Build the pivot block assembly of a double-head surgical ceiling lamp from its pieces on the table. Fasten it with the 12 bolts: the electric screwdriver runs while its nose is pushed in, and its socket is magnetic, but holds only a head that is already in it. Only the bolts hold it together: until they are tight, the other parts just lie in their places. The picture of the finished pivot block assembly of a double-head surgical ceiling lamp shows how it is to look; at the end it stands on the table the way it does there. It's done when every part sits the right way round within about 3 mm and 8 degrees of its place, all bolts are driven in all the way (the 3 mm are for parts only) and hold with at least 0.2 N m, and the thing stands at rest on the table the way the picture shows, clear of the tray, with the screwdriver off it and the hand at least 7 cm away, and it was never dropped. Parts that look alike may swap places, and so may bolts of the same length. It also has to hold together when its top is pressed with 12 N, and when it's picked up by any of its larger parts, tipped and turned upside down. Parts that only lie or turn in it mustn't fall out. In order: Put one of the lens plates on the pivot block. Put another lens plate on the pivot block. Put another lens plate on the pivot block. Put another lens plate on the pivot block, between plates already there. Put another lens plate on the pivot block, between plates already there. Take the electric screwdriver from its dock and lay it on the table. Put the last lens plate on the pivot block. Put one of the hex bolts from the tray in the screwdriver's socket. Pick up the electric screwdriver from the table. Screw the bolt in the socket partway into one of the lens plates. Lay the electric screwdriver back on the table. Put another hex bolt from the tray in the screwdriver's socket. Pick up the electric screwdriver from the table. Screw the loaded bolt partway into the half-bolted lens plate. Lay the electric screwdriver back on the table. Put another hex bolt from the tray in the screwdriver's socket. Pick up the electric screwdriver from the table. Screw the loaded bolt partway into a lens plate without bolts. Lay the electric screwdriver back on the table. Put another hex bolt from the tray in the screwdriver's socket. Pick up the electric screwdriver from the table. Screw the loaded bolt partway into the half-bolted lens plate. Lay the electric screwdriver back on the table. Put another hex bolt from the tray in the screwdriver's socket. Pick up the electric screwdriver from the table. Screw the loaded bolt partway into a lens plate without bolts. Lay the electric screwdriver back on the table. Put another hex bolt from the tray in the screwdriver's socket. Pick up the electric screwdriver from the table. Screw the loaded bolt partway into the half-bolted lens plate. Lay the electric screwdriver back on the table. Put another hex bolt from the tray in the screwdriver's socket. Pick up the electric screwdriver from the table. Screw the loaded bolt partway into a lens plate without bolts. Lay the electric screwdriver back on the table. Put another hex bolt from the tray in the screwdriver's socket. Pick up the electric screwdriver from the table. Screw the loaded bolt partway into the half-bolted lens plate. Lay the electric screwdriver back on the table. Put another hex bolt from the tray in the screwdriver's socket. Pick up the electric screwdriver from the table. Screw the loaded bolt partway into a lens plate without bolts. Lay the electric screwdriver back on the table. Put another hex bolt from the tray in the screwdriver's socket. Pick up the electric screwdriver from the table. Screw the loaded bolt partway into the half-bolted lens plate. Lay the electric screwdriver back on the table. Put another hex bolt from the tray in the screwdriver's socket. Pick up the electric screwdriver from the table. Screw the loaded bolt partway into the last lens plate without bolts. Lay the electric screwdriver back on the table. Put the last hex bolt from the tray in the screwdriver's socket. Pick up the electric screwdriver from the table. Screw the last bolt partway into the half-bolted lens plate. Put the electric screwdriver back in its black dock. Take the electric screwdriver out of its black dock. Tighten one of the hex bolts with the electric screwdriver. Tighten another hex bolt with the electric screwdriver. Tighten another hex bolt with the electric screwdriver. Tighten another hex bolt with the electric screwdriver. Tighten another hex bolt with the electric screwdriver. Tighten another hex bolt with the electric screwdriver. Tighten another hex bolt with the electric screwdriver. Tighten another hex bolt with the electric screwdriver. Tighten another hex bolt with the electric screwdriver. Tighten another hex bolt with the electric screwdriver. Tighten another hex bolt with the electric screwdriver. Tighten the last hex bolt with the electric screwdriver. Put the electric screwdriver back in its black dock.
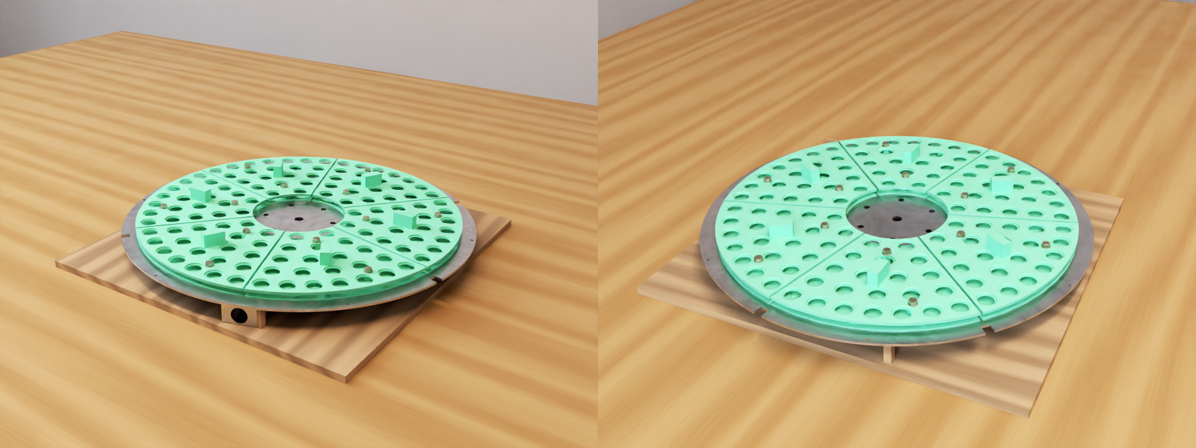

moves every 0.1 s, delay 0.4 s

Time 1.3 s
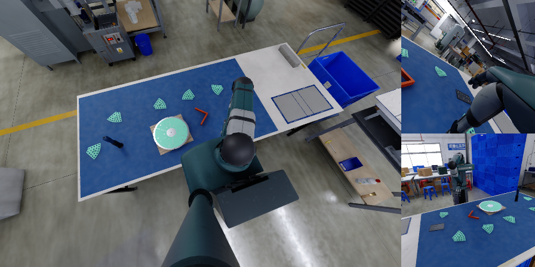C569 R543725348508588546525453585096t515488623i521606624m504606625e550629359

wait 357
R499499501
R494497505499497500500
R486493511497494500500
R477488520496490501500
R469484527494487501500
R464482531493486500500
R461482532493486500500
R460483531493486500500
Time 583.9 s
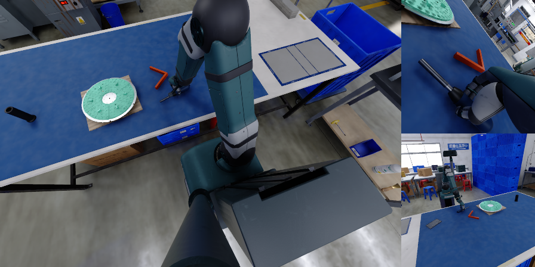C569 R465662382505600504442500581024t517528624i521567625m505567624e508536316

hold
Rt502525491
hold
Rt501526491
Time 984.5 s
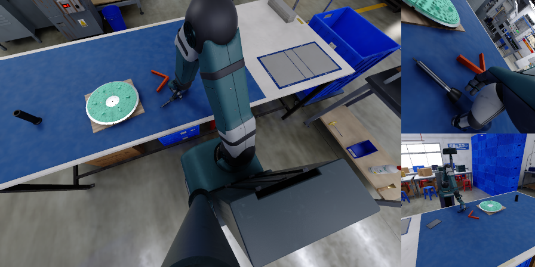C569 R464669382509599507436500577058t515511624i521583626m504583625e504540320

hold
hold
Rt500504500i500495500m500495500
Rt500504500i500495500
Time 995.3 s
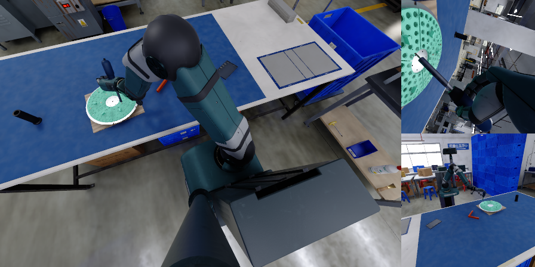C569 R394627373470543585405484474024t516528624i522567625m505567624e489540305

R533504514483514502500m500492497
R534505514483514502500
R534506514482515501500
R533506512482515501500t502526491
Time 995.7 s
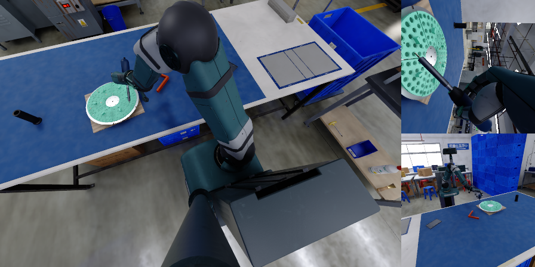C569 R409630379483565574402479495024t516528624i522567625m505567624e495537306

R533505511483516502500
R535505510484517503500
R537506509484517503500
R537507509485517502500t502525491i499483495
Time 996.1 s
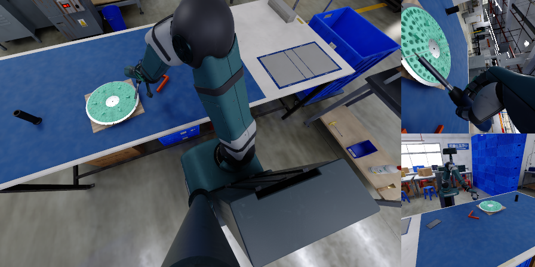C569 R423634384494582558405478521024t516528624i522567625m504567624e501534306

R537508508486517502500
R538509506487517502500
R541509504488517502500
R544509503490517502500
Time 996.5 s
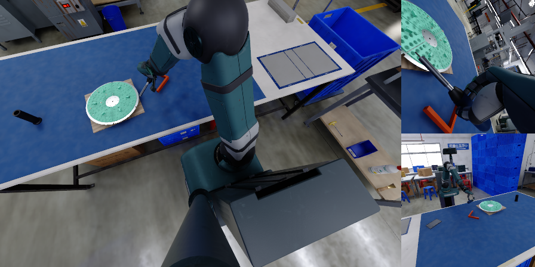C569 R437637386502593536414483548024t516528624i522567625m504567624e506533306

R545510503492516502500t502524491
R542513503493514501500i499484494
R535517502494512501500t502524492i499484495
R526521502496509501500
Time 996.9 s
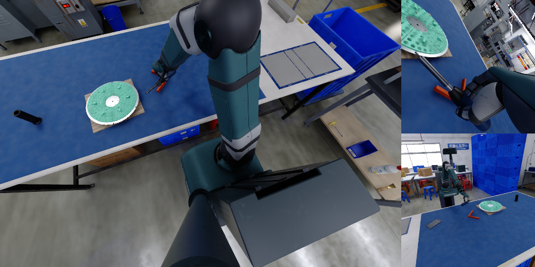C569 R453641387505598516429492570024t516528624i522567625m504567624e510532307

R517525501498505500500t502525491
R510523501499502500500
R505518501t502524492
R502511501
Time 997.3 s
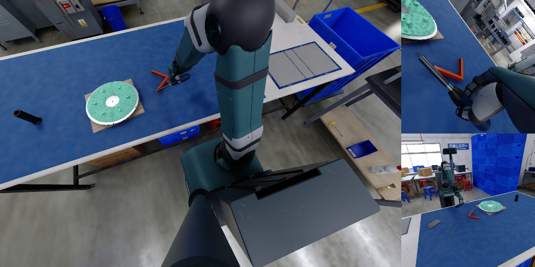C569 R469647387504600505446498584024t516528624i521566625m504567624e514531308

hold
hold
R501499500500500500500
hold
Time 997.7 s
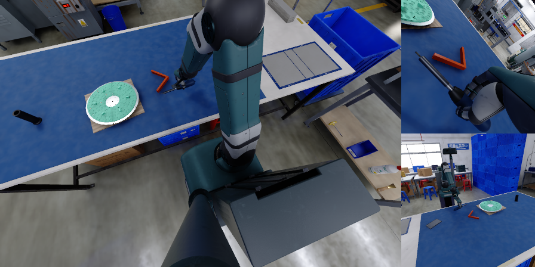C569 R473657387504600502450500587024t516528624i521567625m504567624e513534314

Rm500493498
hold
hold
Rt502523492m500492497
hold
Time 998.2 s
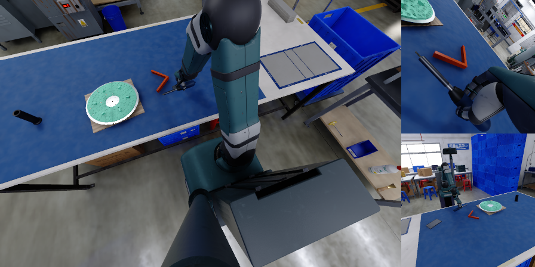C569 R473658387504600502450500587024t516528624i521567625m504567624e512535315

Ri499485495
R500500500t502522492
R500506499
R500512498i499484495
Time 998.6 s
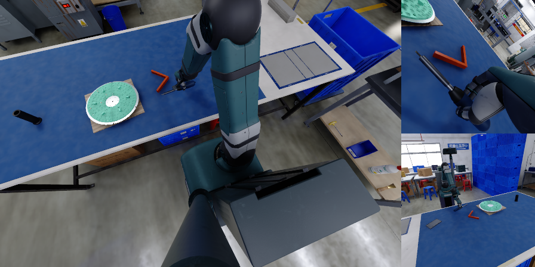C569 R473658387504600502450500587024t516528624i521567625m504568625e512535315

R499513498t502523492
R499511499t503524492
R500508499i500483495
R500506500
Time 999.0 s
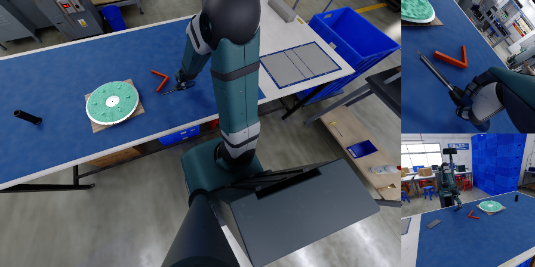C569 R473659387504600502450500587024t516528624i521567625m504567625e512535316

R500505500t502524492
R500505500
R500505499t502523492i499484494
R500505499
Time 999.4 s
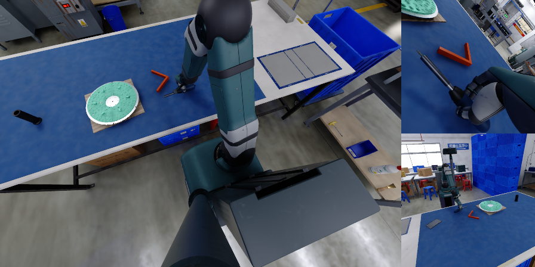C569 R473664387504600502450500587024t516528624i521567625m504567625e510538319

R500505500i499484495
R500505500
R501505500t502525491i499483494
R501505500
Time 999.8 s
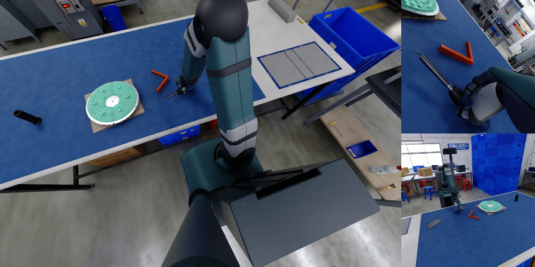C569 R473667387504600502450500587024t516528624i522567625m504567625e509539321

hold
R500502500
Rt502526490
hold
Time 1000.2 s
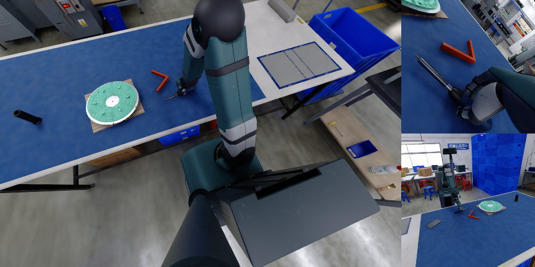C569 R473669387504600502450500587024t516528624i522567625m504567624e508540323

hold
hold
hold
Ri499483494
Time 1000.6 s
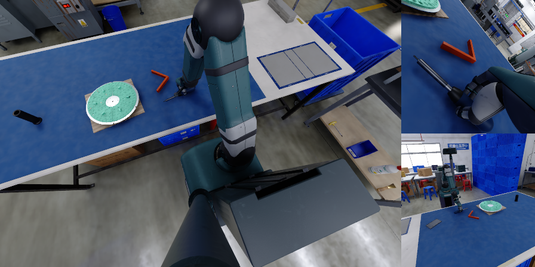C569 R473670387504600502450500587024t516528624i522566625m504567624e508541323

hold
R500503500t501515496i499490497m500496499
Rt500501500i500499500m500499500
Rt500498500i500502500m500502500
Rt500497500i500504500m500504500
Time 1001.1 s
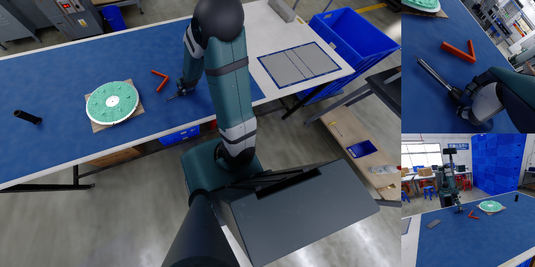C569 R473670387504600502450500587024t516528624i522566625m504567624e508541323

Rt499493500i500508500m500508500
Rt498492500i500508500m500508501
R500500499t499494500i500505500m500504501
Rt499498500m500501501
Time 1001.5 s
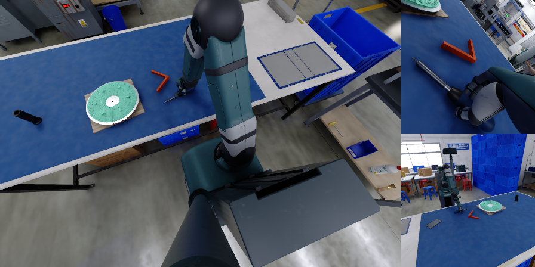C569 R473670387504600502450500587028t517525624i522568625m504568624e508541323

Rt499493500i499507500m500507500
Rm500507500
hold
hold
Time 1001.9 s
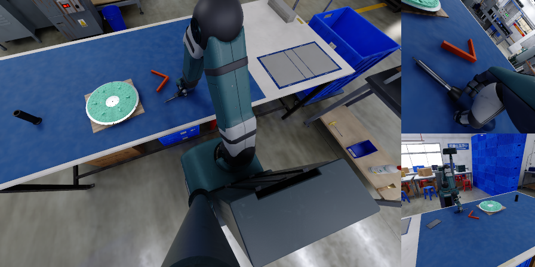C569 R473671387504600502450500587042t516518624i522576625m504575625e508541324

hold
hold
R500498500t500498500i500502500m500502500
R500495500
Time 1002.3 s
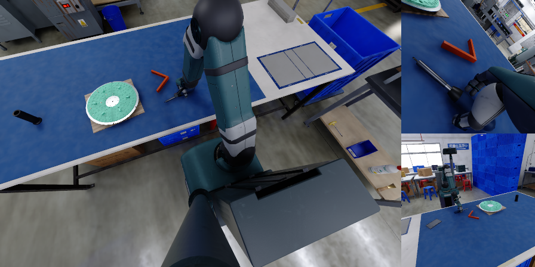C569 R473671387504600502450500587055t515512624i521582625m504582625e508541324

R500491500m500502500
R500485500
R500480501
R501477500
R501480500
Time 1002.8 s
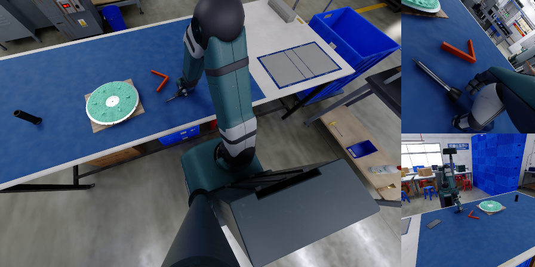C569 R473669387504600502450500587058t515510624i521584625m504583625e508540323

R500489500
hold
hold
hold
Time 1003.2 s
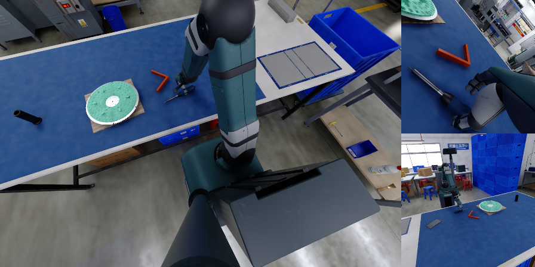C569 R473661387504600502450500587059t515510624i521584625m504584625e511537318

hold
hold
hold
hold
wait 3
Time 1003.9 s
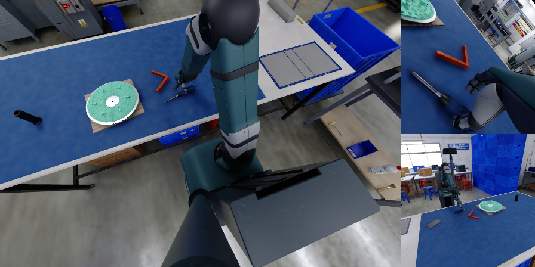C569 R473659387504600502450500587059t515510624i521584625m504584625e512535316

hold
hold
hold
hold
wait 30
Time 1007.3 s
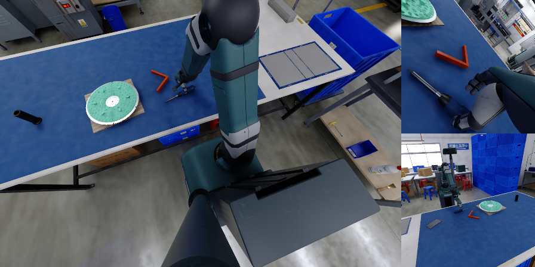C569 R473659387504600502450500587059t515510624i521584625m504584625e512535316

hold
R500500497
R497499490500499501500
R494497480500498502500
R490496469500497502500
R487496464500496503500
R487497464499496503500
R489498470499496502500
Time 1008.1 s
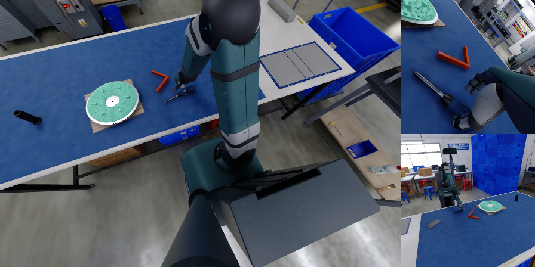C569 R472659384503600502450500586059t515510624i521584625m504584625e512535315

R492501480
R495505489
R497504495
R499501498500500500500
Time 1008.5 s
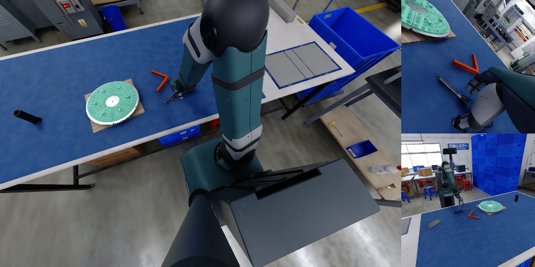C569 R467657369500600503445498583059t515510624i521584625m504584625e512531306

hold
hold
R499500500500500500500
hold
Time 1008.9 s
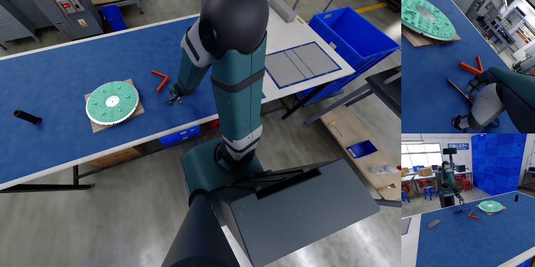C569 R466659366499600502444498583059t515510624i521584625m504584625e511531306

hold
hold
hold
hold
hold
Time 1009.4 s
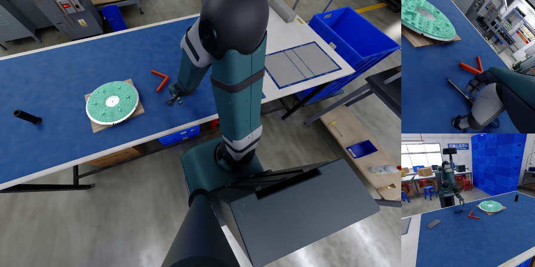C569 R466659366499600502443498582059t515510624i521584625m504584625e511531306

R501500503i500499500m500499500
R503500510500502499500
R506500521500503499500
R509500532500504498500
R511499536500505498500
R511500533500504498500
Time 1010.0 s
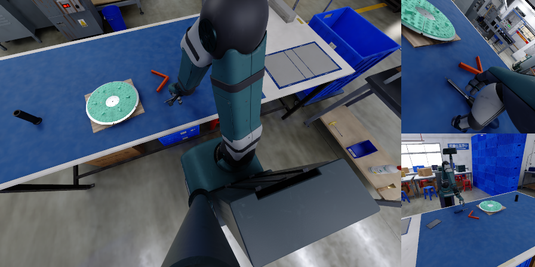C569 R466659368499600502444498583059t515510624i521584625m504584625e511531307

R509500527500503499500
R506501520500502499500
R504500513
R503500506500501500500
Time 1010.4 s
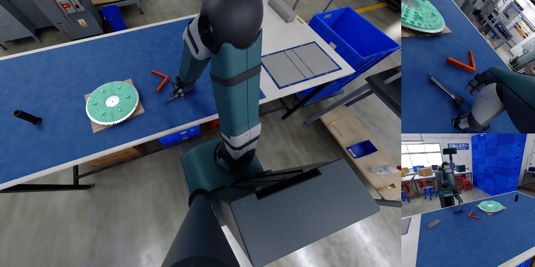C569 R469658379501600502449499586058t515510624i521583625m504583625e511533311

hold
hold
hold
hold
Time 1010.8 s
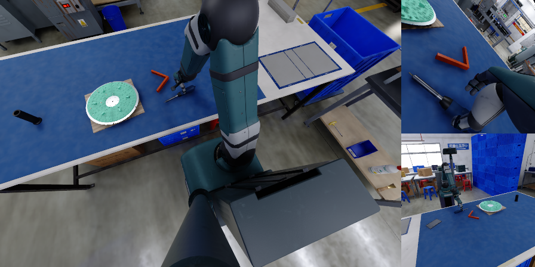C569 R471659386503600501451500587058t515510624i521583625m504583625e511535315

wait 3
R500503499
R500511498
R501518498
R501521499
R501519500
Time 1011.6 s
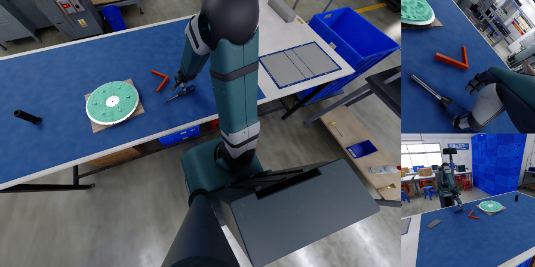C569 R472659387503600501452500588058t515510624i521583625m504583625e511535316

R500516500
R500512500
R500507500
hold
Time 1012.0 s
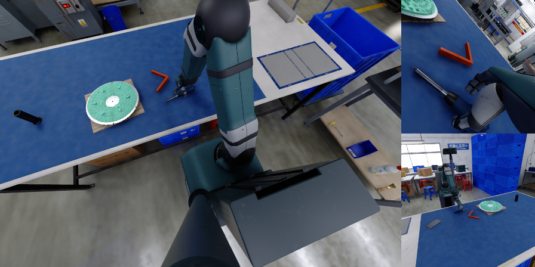C569 R472666386503600501452500588058t515510624i521583625m504583625e509538320

hold
Rt500506500i500495500m500495500
hold
Ri500495500m500495500
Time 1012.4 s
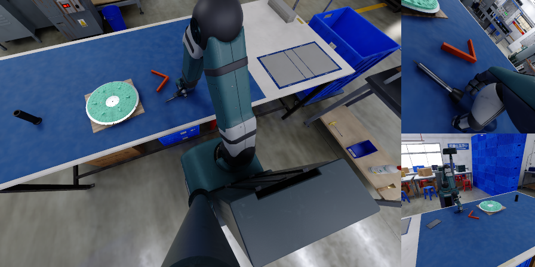C569 R472670386503600501452500588058t515510624i521583625m504583625e507541323

Rt500505500i500495500m500495500
Ri500496500m500496500
Rt500504500
Rt501504500i500497500
Rt501513498i500492499m500496499
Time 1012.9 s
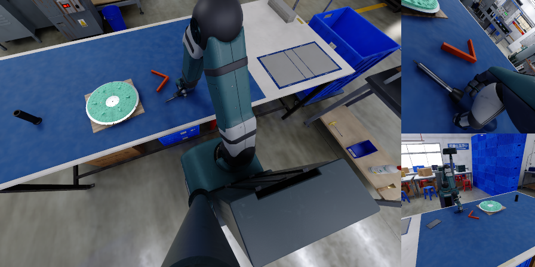C569 R472670386503600501452500588049t515515624i521579625m504579625e507541323

Rt501517497i500489498m500494499
Rt502525493i500483496m500490498
Rt502523493i500484496m500490498
Rt502522493i499482495m500491498
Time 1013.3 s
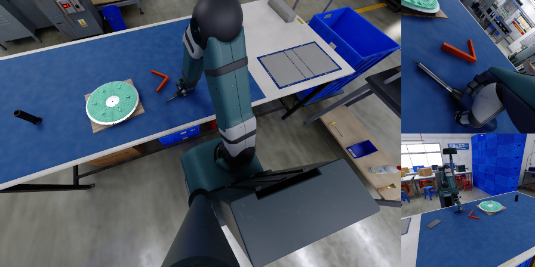C569 R472670386503600501452500588041t515519624i521575625m504575625e507541323

Rt502523492i499482495m501491498
Rt502525492i499482495m501491498
Rt503526491
hold
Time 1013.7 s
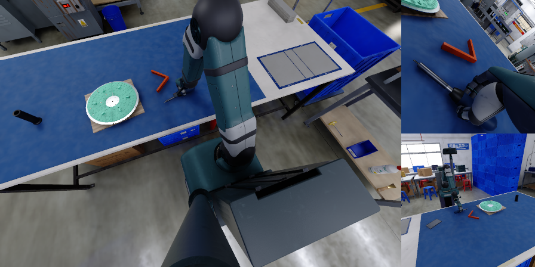C569 R472670386503600501452500588025t516529623i521568624m504569624e507541323

hold
hold
Rm500491497
hold
hold
